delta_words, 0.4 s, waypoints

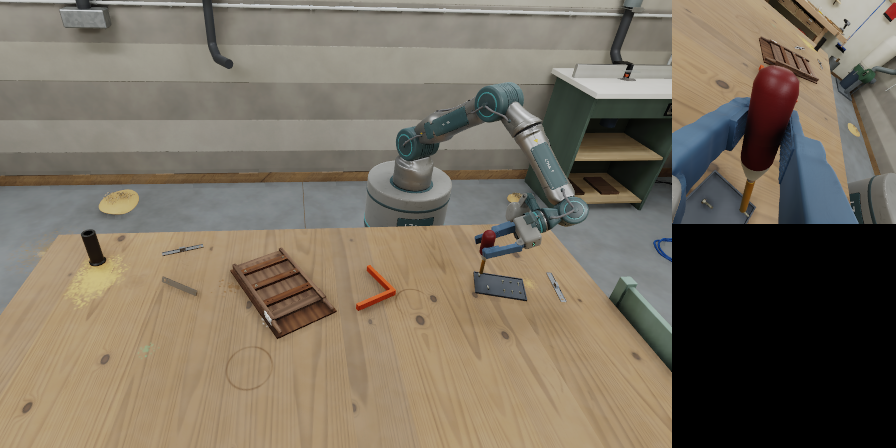R 430 722 991, -92 39 -5, -18 -30 94, 32. Base. Camera 1654, 2 56 82, 100 -3 0

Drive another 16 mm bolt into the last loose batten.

R left 27 down 33 near 52 tipaway 18 ccw 8 tipright 15 close 10 B500500500
